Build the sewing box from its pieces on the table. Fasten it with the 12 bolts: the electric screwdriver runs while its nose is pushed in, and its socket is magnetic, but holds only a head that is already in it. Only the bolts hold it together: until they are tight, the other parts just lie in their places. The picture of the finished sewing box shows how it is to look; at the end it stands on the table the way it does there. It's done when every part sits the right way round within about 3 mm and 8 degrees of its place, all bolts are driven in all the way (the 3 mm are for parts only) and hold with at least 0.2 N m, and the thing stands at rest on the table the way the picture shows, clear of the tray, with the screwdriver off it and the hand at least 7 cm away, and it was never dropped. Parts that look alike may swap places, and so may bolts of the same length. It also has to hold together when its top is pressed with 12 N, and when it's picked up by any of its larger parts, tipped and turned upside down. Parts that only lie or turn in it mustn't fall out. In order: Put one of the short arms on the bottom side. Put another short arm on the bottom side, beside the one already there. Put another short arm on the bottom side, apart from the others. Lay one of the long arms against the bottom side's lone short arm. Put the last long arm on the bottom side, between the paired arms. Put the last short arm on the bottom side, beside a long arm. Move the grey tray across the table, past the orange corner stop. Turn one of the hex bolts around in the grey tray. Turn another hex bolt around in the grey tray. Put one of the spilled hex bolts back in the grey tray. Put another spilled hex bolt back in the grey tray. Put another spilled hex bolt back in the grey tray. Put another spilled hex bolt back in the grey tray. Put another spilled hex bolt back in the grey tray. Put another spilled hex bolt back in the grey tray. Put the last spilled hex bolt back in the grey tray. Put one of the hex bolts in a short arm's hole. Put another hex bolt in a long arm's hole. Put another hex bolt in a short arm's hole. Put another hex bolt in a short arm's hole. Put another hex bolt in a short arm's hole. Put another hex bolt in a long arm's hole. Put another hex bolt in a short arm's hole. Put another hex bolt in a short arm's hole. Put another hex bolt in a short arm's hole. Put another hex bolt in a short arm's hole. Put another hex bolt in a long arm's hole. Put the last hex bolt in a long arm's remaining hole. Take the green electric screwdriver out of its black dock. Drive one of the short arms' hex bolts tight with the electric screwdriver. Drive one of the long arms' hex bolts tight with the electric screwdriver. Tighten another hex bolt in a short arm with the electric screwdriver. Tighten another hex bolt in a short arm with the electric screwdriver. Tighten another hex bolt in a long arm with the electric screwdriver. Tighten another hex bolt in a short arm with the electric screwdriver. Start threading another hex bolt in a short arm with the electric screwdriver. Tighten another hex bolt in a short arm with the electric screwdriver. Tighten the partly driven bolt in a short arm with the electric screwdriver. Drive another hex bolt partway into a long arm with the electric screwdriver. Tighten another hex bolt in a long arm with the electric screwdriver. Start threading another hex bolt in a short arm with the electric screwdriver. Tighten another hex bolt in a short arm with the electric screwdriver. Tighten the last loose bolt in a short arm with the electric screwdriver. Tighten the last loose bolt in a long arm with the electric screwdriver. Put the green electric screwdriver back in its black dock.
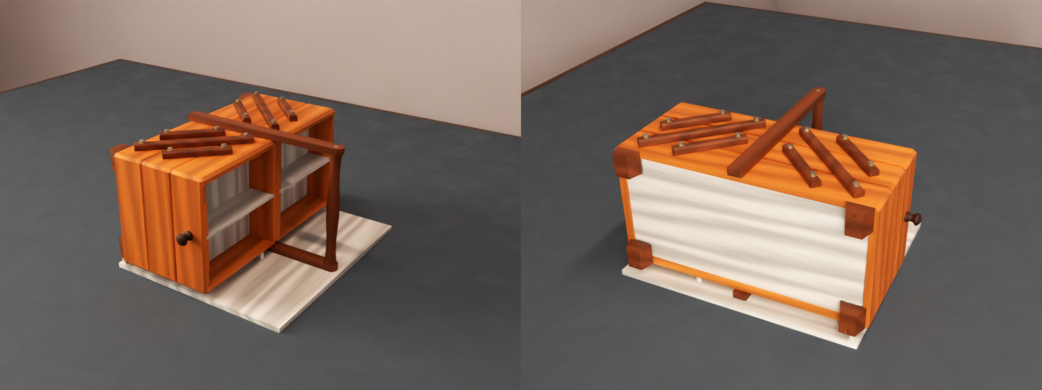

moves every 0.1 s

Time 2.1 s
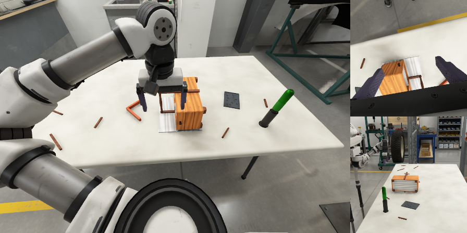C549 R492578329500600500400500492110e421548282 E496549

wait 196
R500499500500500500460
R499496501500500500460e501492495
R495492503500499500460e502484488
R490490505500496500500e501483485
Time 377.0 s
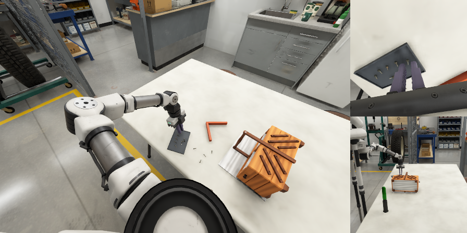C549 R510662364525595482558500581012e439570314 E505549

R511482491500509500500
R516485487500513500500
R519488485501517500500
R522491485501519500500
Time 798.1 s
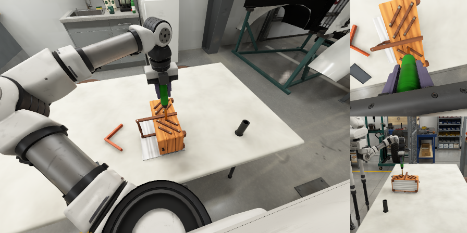C549 R490590359502600500596498526032e426542295 E484549

R499505500
hold
hold
hold
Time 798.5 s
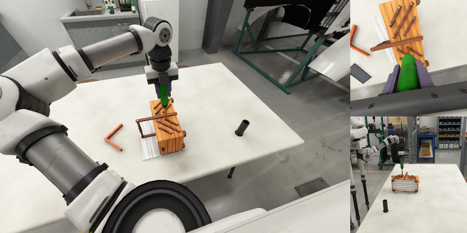C549 R490590359502600500597498526032e426542295 E484549

hold
hold
Re512467488
hold
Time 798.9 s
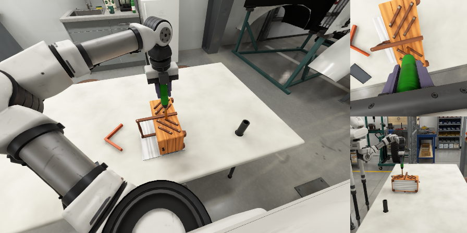C549 R490590359502600500597498526032e428538293 E484549

R499502500e505488496
R499499500e499506505
R499494501e497511507
R499489500e497512507
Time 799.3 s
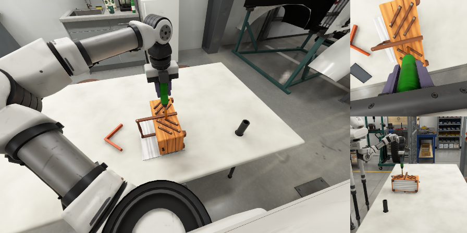C549 R490589359501600500597499526032e428536293 E484549

R500487500e499510507
R501488501
R502492506e503503507
R502495512
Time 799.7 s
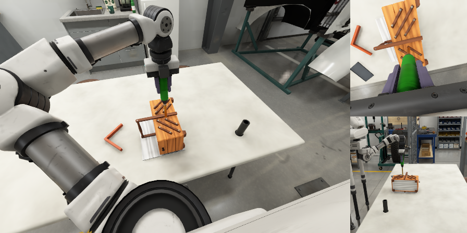C549 R490585360500600500597500526032e428539295 E484549

R503497519
R504498524
R504499528
R504500530
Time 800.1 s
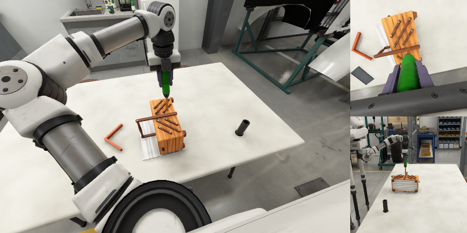C549 R492584371500600499597500526032e433540302 E484549

R504501529
R505500525
R504500520
R502500515
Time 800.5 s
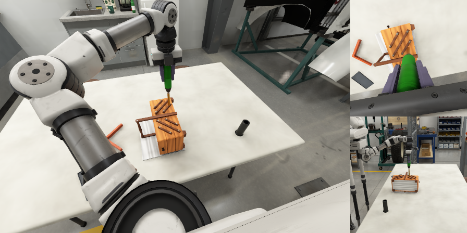C549 R493585381500600499597500526032e439541309 E484549

R501501510
R501500505
hold
hold
R500499500
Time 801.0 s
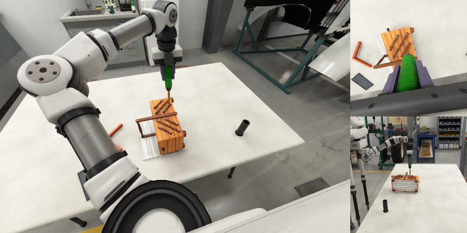C549 R494585383500600500597500526032e441541311 E484549

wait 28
R500498500
R501497500
R502495501
R503498501
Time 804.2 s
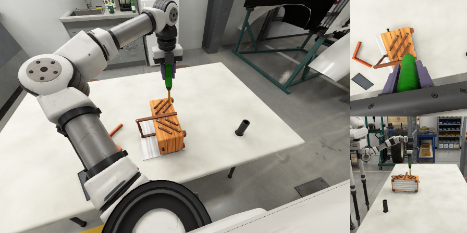C549 R494584383500600500597500526032e441541311 E484549

R503501501
hold
hold
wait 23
R500499501
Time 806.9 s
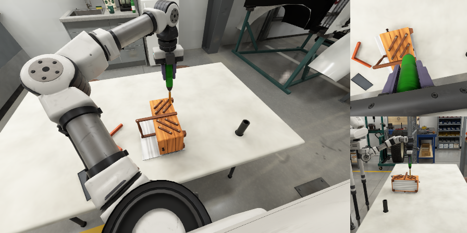C549 R495585383500600500597500526032e441541312 E484549

R499500503
R498501505
R498501506
R499501505
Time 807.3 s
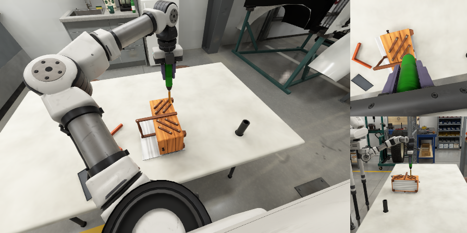C549 R494585385500600500597500526032e442542313 E484549

R500502503
R500502501
hold
hold
